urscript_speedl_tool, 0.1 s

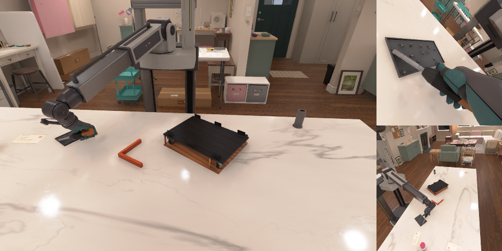R -479 565 772, 9 98 -17, 19 16 97, 0, tips 63 97 79, 21 41 86, 5 34 80, -11 33 76, -28 39 73. Base. Camera 573, 0 52 86, 100 1 0

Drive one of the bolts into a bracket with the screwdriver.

speedl(in_tool([0.035, 0.006, -0.001, 0.01, 0.00, 0.07]), a=5)
rq_move(255)
set_thumb([0.000, 0.000, 0.000])
set_index([0.000, 0.000, 0.000])
set_middle([0.000, 0.000, 0.000])
set_ring([0.000, 0.000, 0.000])
set_little([0.000, 0.000, 0.000])
set_base([0.000, 0.000, 0.00])
